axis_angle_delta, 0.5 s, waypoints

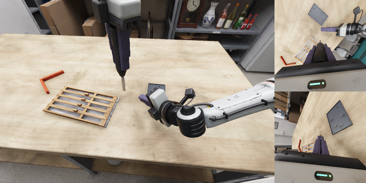R 476 -91 77, 79 30 -54, -41 -40 -82, 3. L 470 -16 275, 0 0 -100, -88 -47 0, 36. Base. Camera 149 -13 493, 66 -11 -74, -16 -99 0

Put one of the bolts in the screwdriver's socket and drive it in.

right position: -2.2 2.9 0.9; rotation: -0.71 -0.56 0.43 57.6; gripper: 0.5
left position: -0.1 0.0 0.1; rotation: -0.12 0.07 0.99 1.0; gripper: 2.6
base: 0.0 0.0 0.0
